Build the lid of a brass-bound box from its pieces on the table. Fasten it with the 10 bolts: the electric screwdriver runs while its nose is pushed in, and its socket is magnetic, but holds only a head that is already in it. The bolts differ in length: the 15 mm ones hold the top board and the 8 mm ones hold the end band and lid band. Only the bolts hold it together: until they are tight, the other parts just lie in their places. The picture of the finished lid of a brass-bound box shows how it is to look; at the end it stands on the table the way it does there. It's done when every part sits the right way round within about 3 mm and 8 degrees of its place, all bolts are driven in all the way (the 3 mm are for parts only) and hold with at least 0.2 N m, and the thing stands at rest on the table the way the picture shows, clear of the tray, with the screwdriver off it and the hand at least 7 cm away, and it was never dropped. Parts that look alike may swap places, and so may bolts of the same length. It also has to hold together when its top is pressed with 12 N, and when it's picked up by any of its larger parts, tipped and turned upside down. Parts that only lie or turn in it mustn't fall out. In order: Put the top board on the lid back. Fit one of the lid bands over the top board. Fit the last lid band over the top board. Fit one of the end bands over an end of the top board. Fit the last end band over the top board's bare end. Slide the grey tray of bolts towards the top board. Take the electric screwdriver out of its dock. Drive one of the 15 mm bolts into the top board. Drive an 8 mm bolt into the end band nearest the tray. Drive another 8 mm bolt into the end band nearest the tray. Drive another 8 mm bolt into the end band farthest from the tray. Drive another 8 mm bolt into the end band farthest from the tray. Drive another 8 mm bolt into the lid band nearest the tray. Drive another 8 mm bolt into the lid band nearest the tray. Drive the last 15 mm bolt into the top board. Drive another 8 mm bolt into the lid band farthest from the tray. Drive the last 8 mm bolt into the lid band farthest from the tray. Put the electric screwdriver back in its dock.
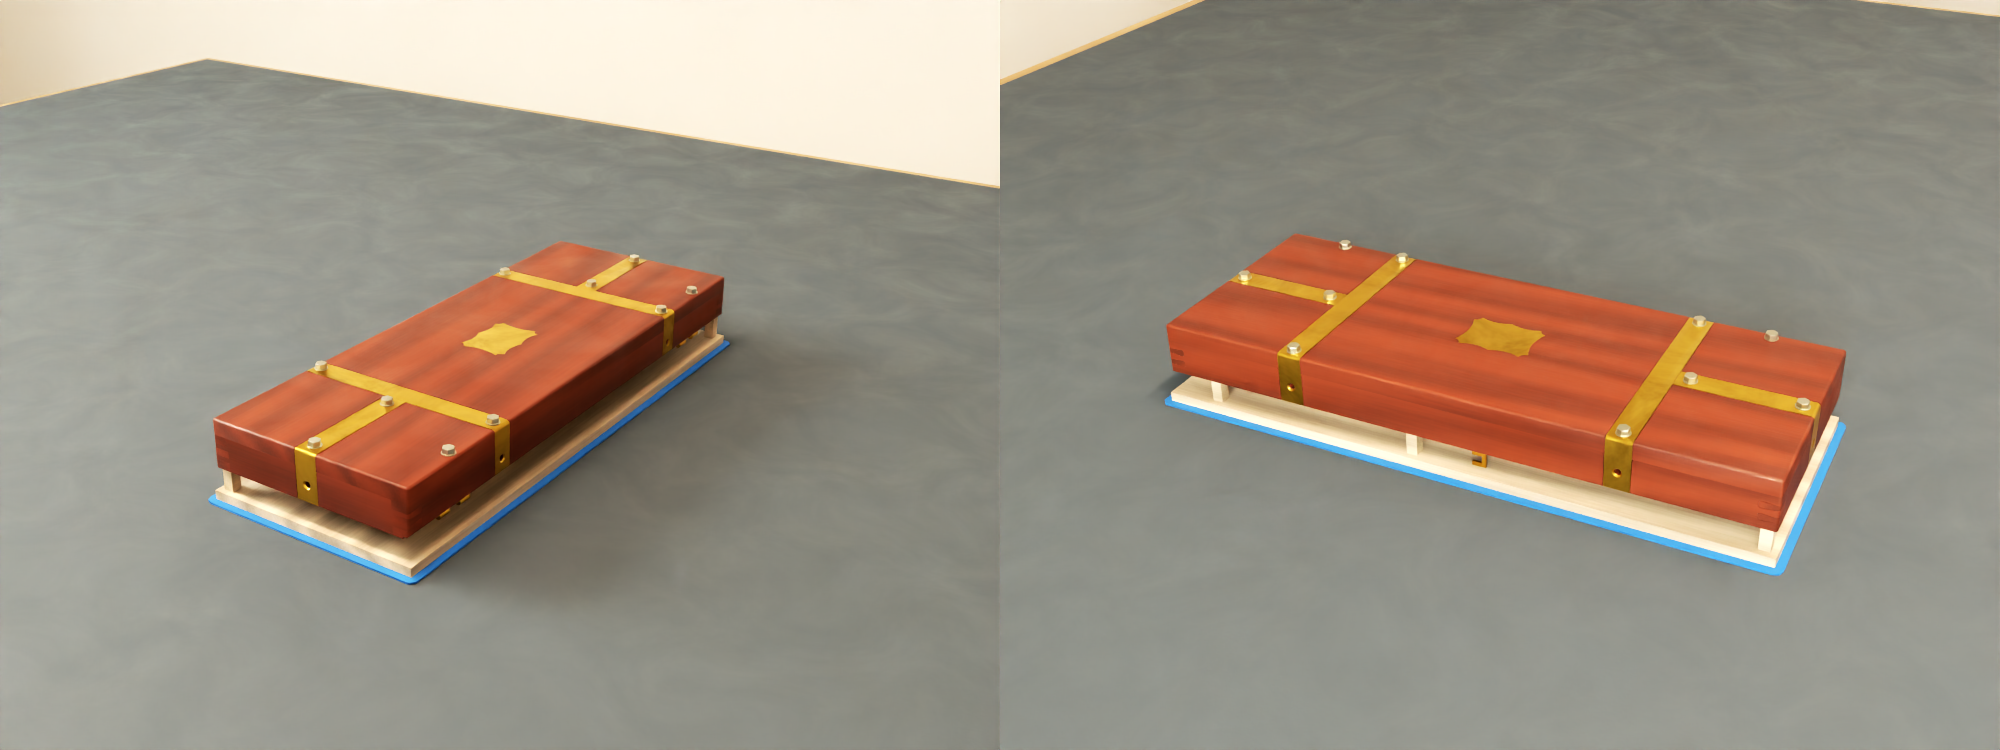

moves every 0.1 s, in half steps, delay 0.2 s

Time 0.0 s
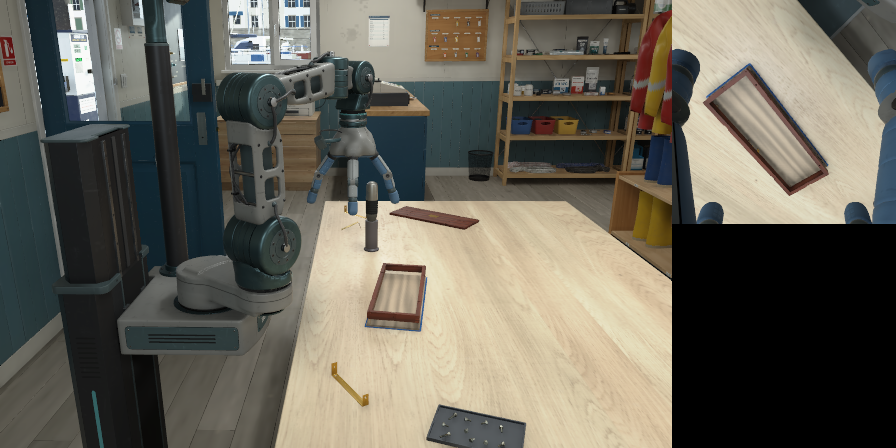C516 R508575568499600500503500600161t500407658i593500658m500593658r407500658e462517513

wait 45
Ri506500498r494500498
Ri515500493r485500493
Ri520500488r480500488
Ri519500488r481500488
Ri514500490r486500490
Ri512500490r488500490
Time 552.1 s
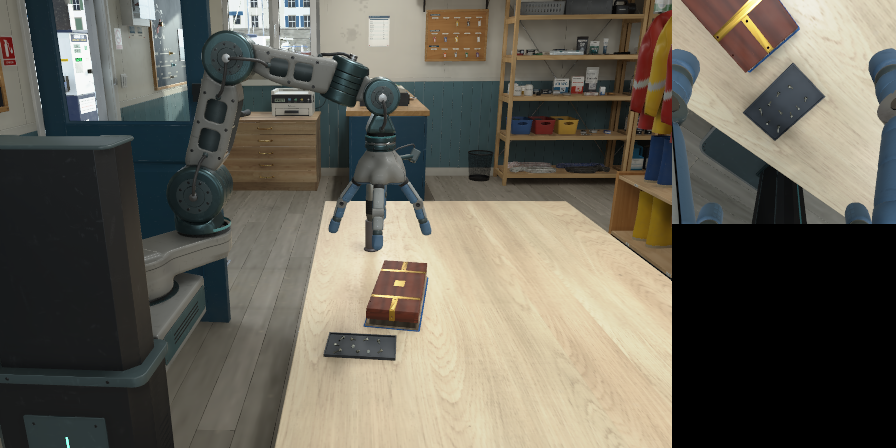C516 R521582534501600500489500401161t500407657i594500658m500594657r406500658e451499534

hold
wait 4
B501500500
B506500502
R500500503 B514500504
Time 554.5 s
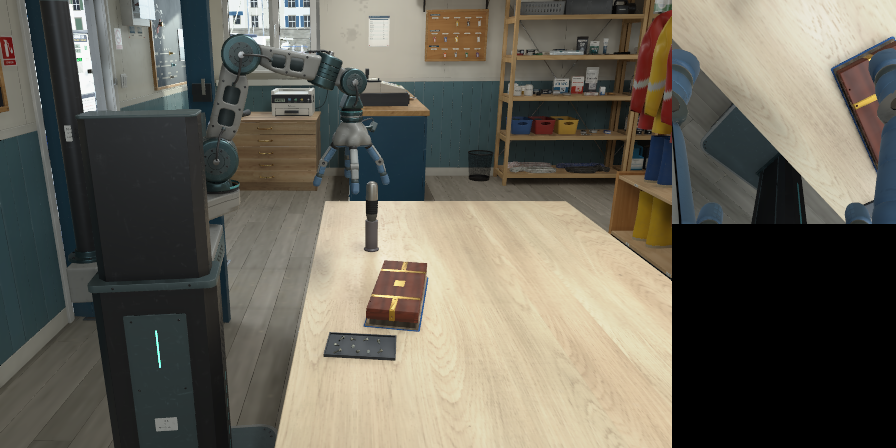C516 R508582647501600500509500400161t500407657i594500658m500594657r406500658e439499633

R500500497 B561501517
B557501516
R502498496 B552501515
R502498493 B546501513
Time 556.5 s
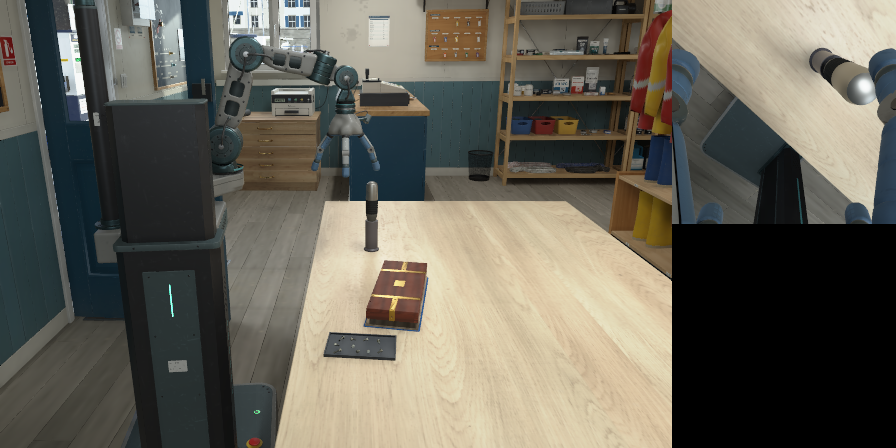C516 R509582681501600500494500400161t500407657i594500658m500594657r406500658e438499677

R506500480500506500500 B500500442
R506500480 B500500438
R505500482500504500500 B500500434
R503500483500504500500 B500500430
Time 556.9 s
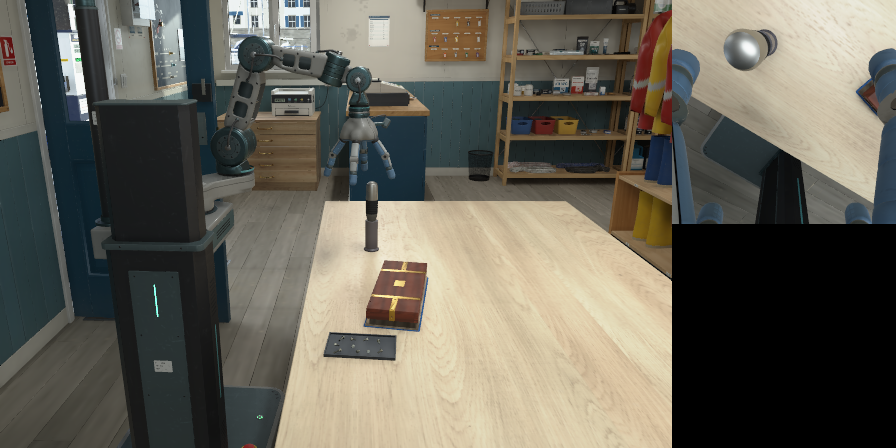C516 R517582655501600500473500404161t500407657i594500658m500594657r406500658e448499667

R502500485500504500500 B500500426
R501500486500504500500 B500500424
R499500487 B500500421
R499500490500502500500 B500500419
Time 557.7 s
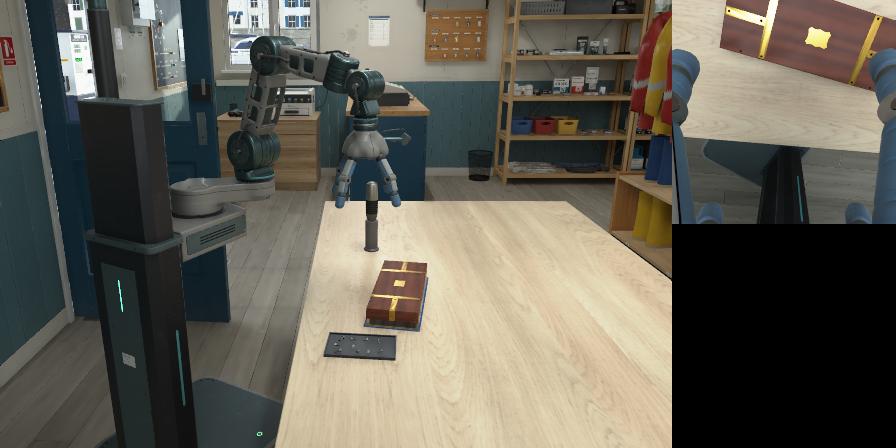C516 R515582590500600499429500430161t500407657i594500658m500594657r406500658e460500635

B500500416
B500500416
R501500501 B500500418
R503500503 B500500419
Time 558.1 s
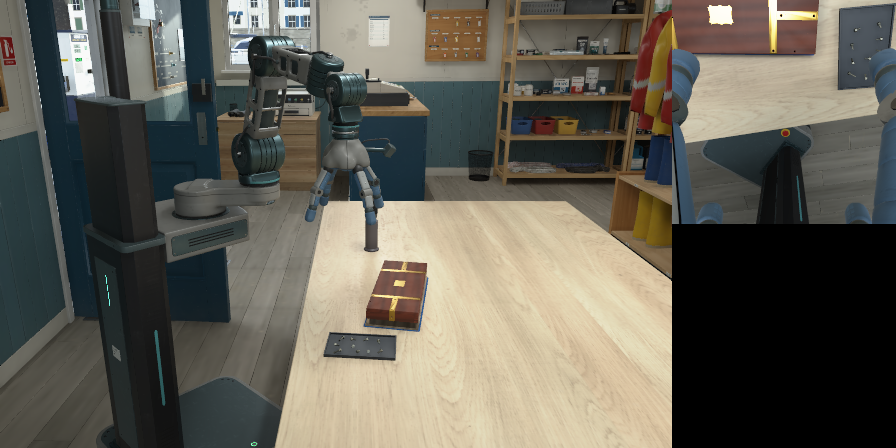C516 R500582560500600499413500451161t500407657i594500658m500594657r406500658e460500617

R503500506 B500500421
R504500507 B500500423
R505500506500498500500 B500500427
R507500507500496500500 B500500430
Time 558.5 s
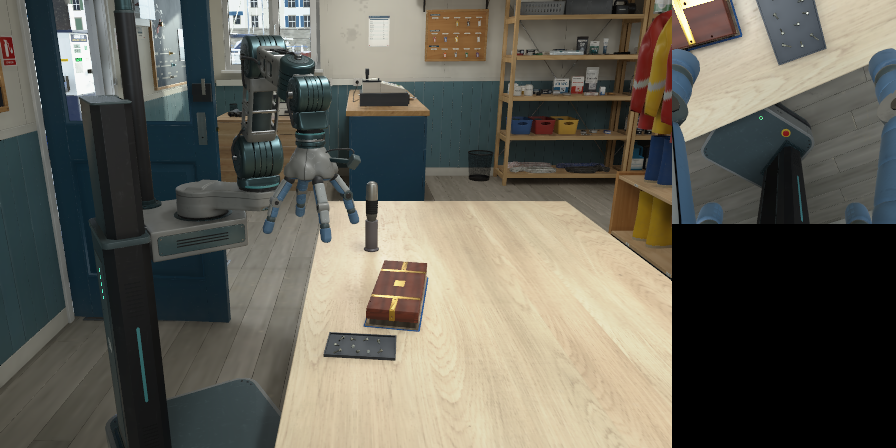C516 R481582537500600499404500473161t500407657i594500658m500594657r406500658e455500602

R511500509 B500500434
R512498510500498500500 B500500437
R514500509500496500500 B500500442
R514500509500496500500 B500500447
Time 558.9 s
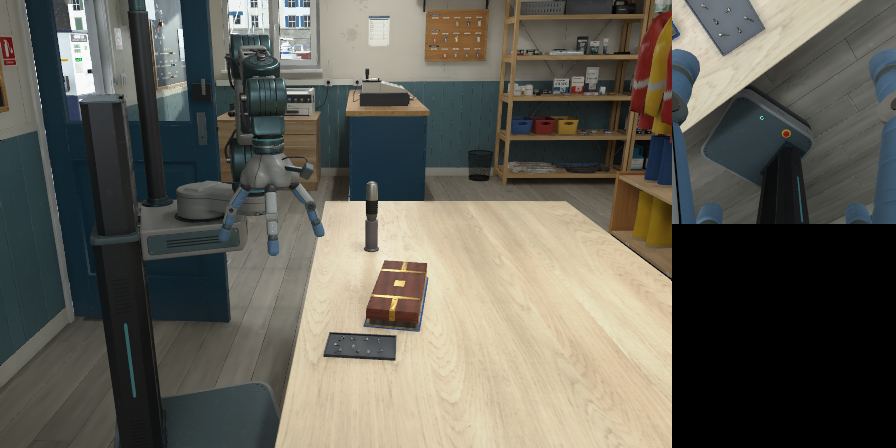C516 R463582522500600499400500492161t500407657i594500658m500594657r406500658e450500591

R515500510500496500500 B500500452
R517500512500496500500 B500500456
R518500511500494500500 B500500462
R519500509500494500500 B500500468
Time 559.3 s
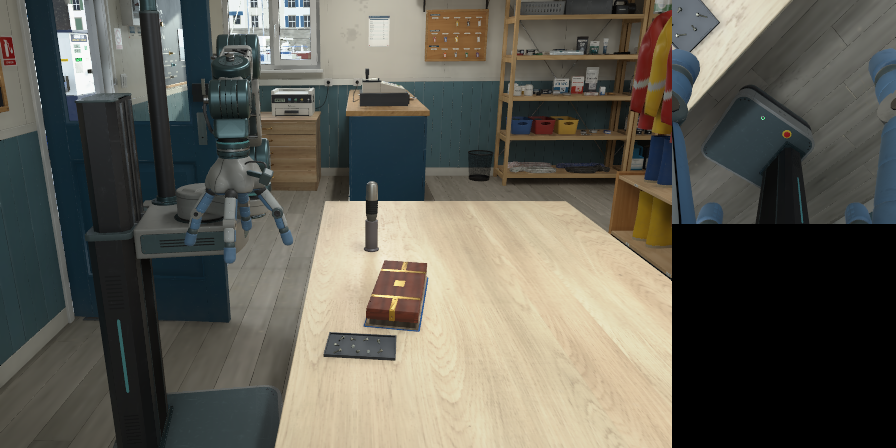C516 R449582514500600499400500504161t500407657i594500658m500594657r406500658e445499585

R521500508500494500500 B500500473
R521498508500496500500 B500500479
R521498511500496500500 B500500485
R522500512500494500500 B500500491
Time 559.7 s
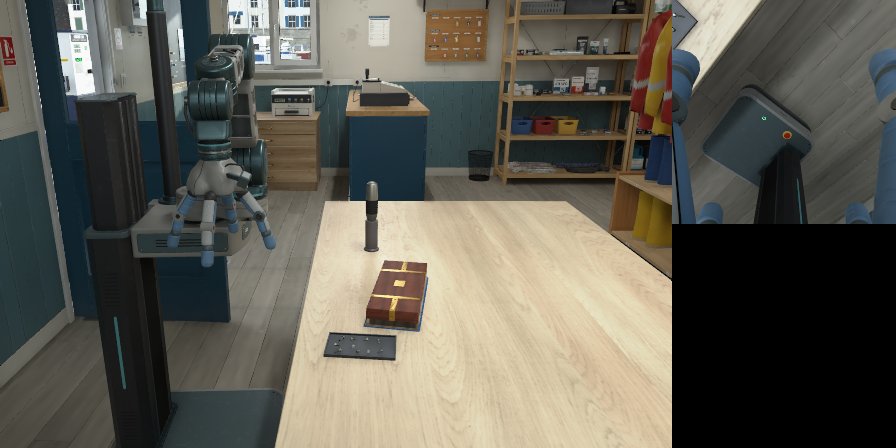C516 R444582511500600499400500508161t500407657i594500658m500594657r406500658e442499582

R524500511500494500500
R521500508500496500500
R515500508500496500500
R510500505
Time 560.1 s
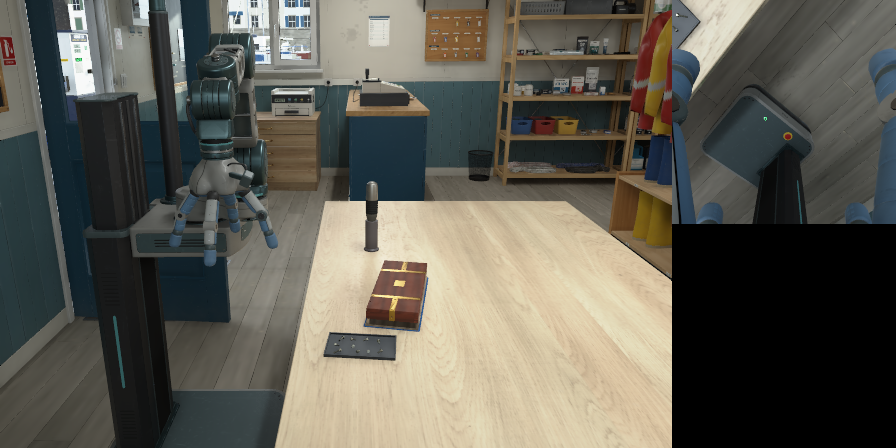C516 R446582513500600499400500506161t500407657i594500658m500594657r406500658e443499583

hold
hold
hold
hold
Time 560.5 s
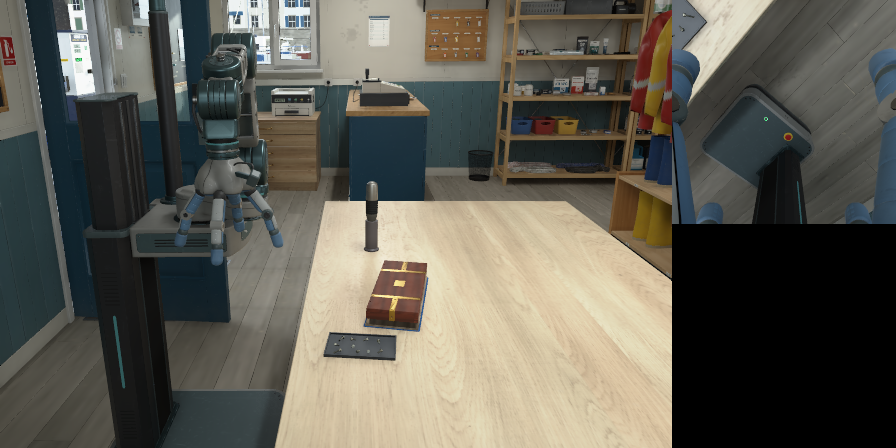C516 R448582513500600499400500505161t500407657i594500658m500594657r406500658e444499584

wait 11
R508500503500498500500t500512500i488500500m500488500r512500500
R524500511500492500500
R546500523500484500500t500511499i489500499m500489499r511500499
R567500531501478501500t500511499i490500499m500490499r510500499
R581500537501474501500t500512500i489500500m500489500r511500500
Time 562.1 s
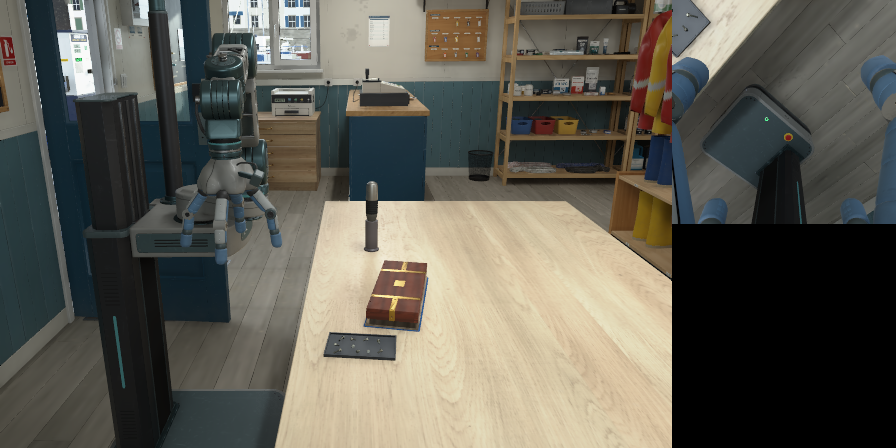C516 R451582515500600499400500501146t500418658i583500658m500583658r417500658e445499586

R586500540501472501500t500513500i488500500m500488500r512500500
R588498544500470500500t500506500i489500500m500489500r511500500
R587498547500470500500t500504500i495500500m500495500r505500500
R583498548500470500500i499500500m500499500r501500500
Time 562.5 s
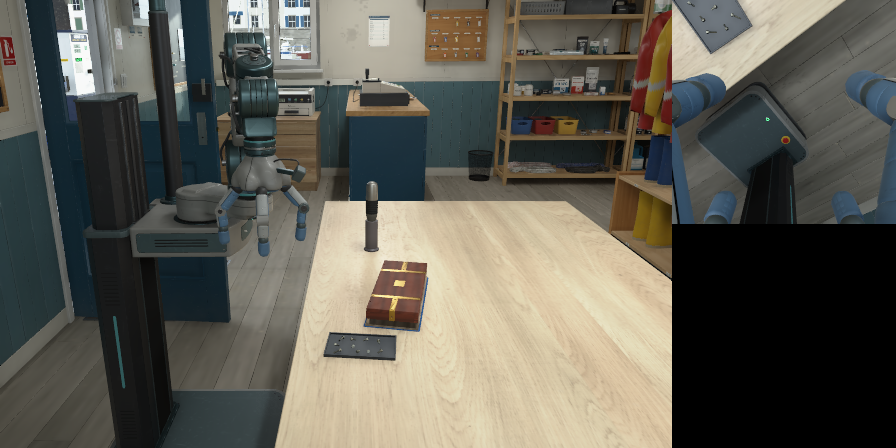C516 R468582523499600500402499482119t500433657i570500658m500570658r430500658e451498591

R580498551501470501500t500507500i493500500m500493500r507500500
R577498554501470501500t500511500i485500500m500485500r515500500
R579498558500470500500t500499500i499500500m500499500r501500500
R578498564500470500500
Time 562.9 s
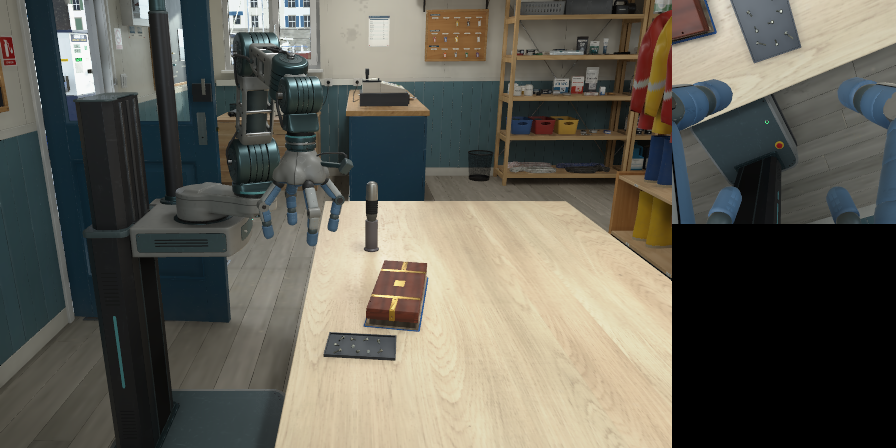C516 R486581534498600500408498460107t500438657i564500658m500564658r436500658e456498597

R574498568501472501500
R570498569501472501500m500503500
R567496572500470500500i501500500r499500500
R564496574500470500500
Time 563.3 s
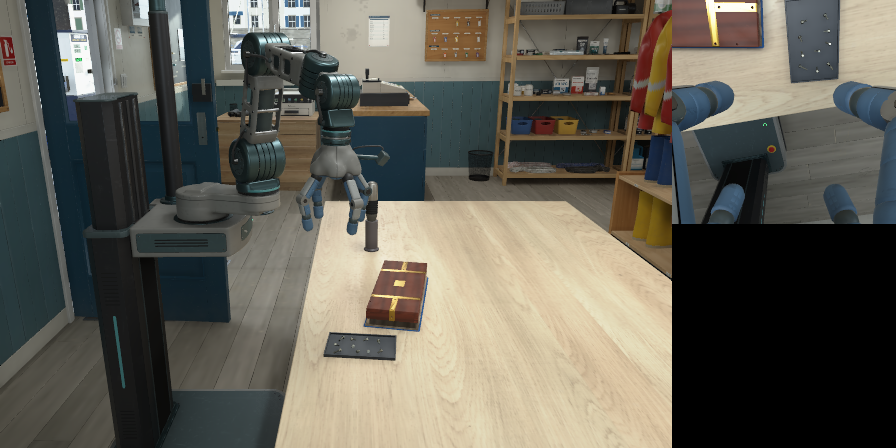C516 R502581547497600499419497442109t500436657i564500658m500564658r436500658e461498604

R561498577501472501500
R558500577501472501500
R555500580500472500500
R551500584500472500500
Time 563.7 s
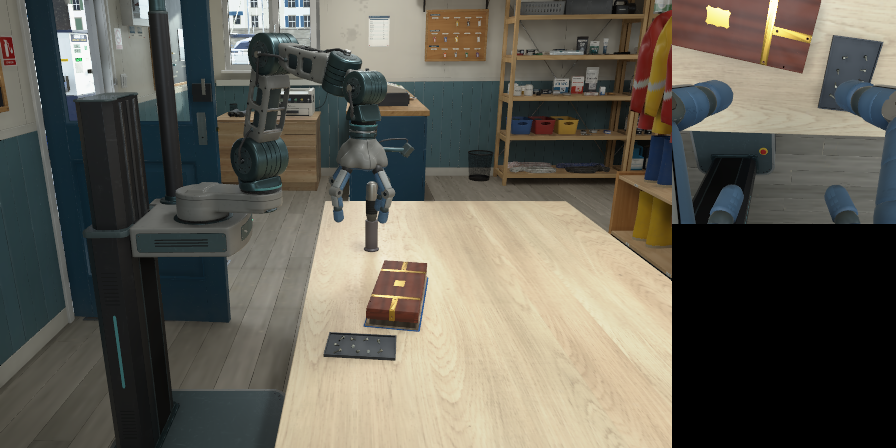C516 R515580563496600499433496426110t500436657i564500658m500565658r436500658e465499610

R548500587500470500500
R545498587501470501500
R542498589501472501500
R536500592500472500500
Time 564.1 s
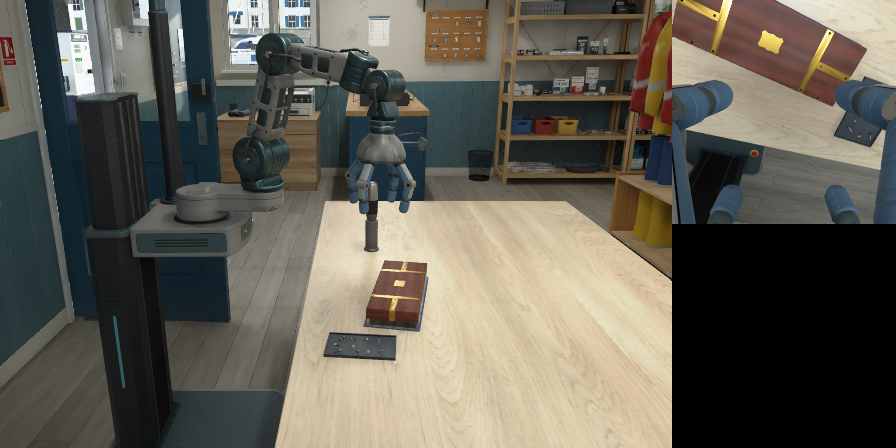C516 R526580581496600498451496413110t500436657i564500658m500565658r436500658e468499618

R532500593500472500500
R528498594500472500500
R526498593500472500500
R522498594500472500500
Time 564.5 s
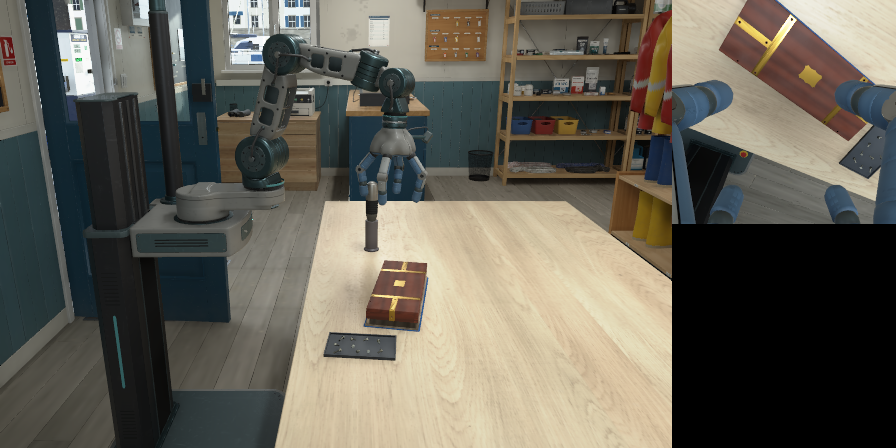C516 R533580601496600497470495405110t500436657i564500658m500565658r436500658e470499626

R516500594501472501500
R512500595501472501500
R509500595500472500500
R505498596500472500500
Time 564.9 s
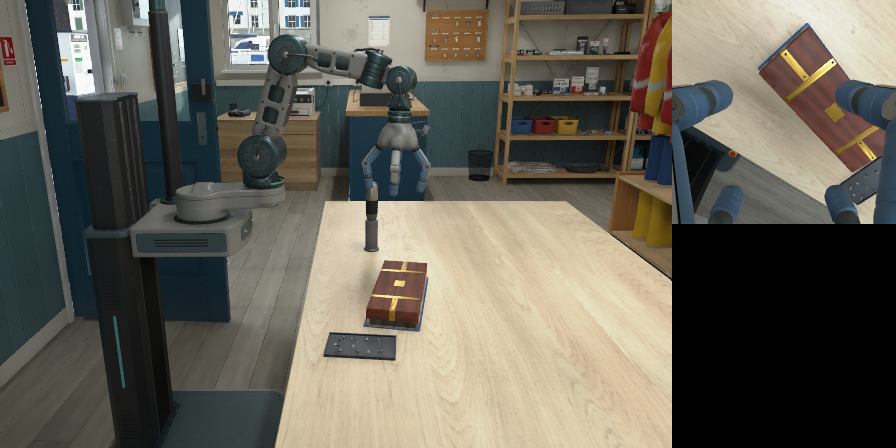C516 R538580621496600496491495401110t500436657i564500658m500565658r436500658e471499634

R501496598500472500500
R495496597500472500500
R491498599499474501500
R487500597499474501500
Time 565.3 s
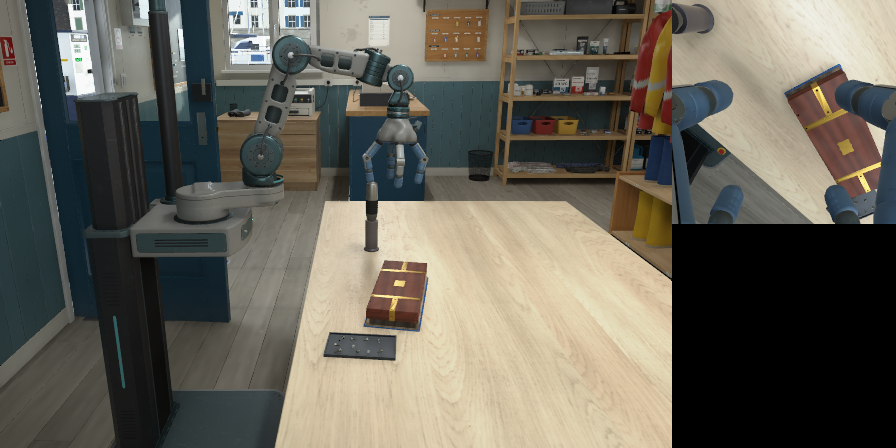C516 R538580642497600494512495401110t500436657i564500658m500565658r436500658e470500642

R482502596500472500500
R481502594500472500500
R478500594500472500500
R480500593500474500500
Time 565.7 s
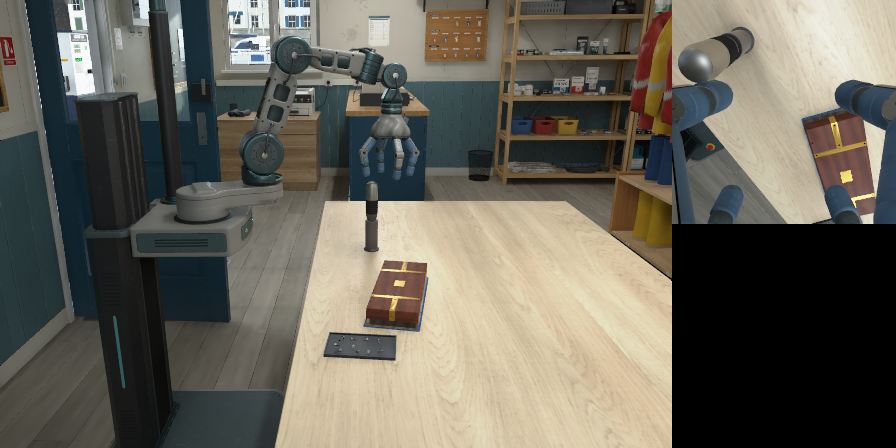C516 R535580663498600493531494405110t500436657i564500658m500565658r436500658e469500651

R481500588500476500500
R483500576500478503500
R489500556501484501500
R495500532500490500500
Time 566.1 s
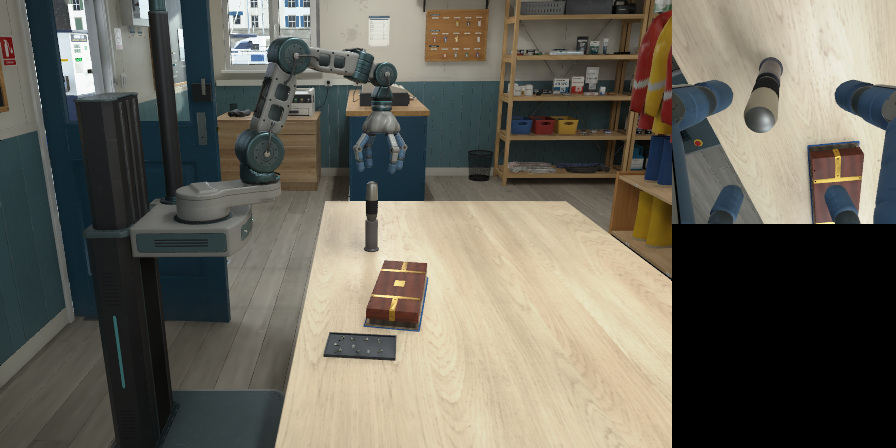C516 R531580682499600492548493413110t500436657i564500658m500565658r436500658e468501659

hold
hold
hold
hold
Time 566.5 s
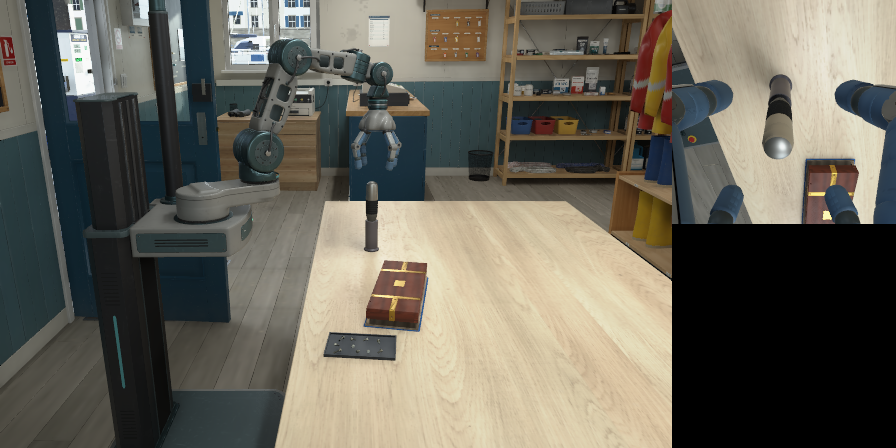C516 R530580688499600491554493416110t500436657i564500658m500565658r436500658e468501661

hold
hold
hold
hold
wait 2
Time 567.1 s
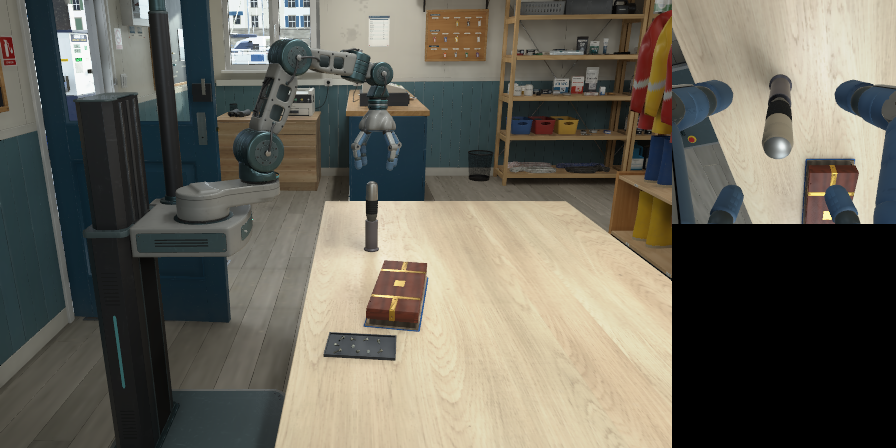C516 R530580688499600491554493416110t500436657i564500658m500565658r436500658e468501661

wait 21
R496502493
R492510480
R488516470
R486518464
R486524464
R488532467
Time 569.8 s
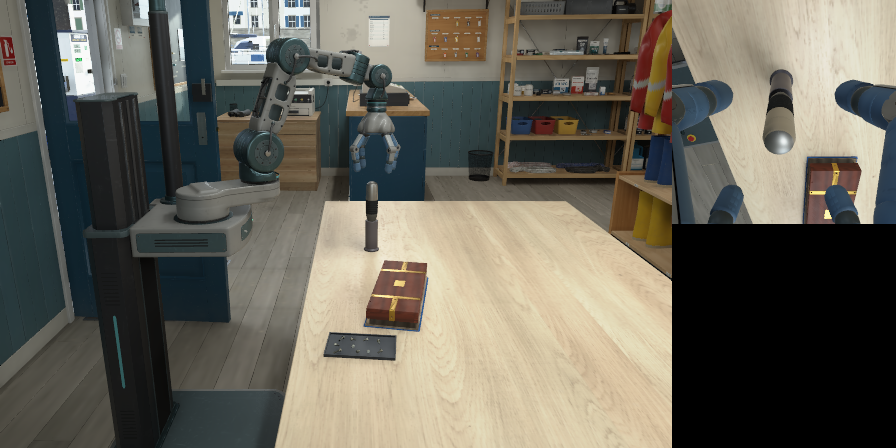C516 R528582684499600491554493416110t500436657i564500658m500565658r436500658e465500658

R492544477
R495554491
R497562500
R500566500
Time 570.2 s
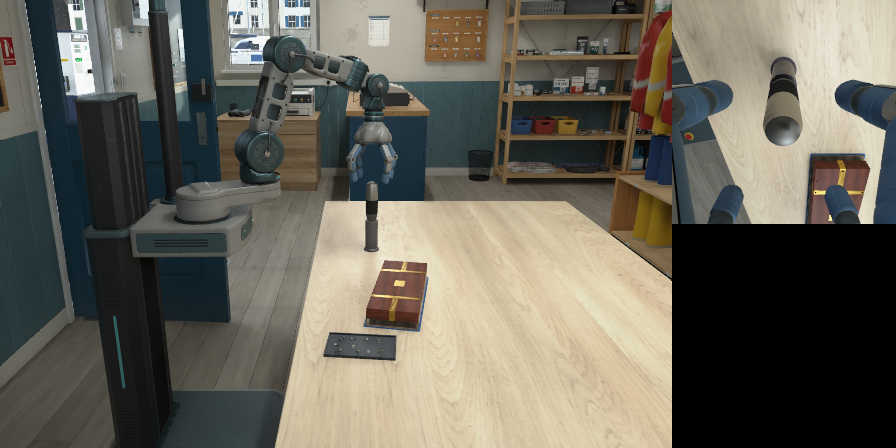C516 R526590678499600492554494416110t500436657i564500658m500565658r436500658e466500656

R500568500
R500566500
R500558500
R497544500
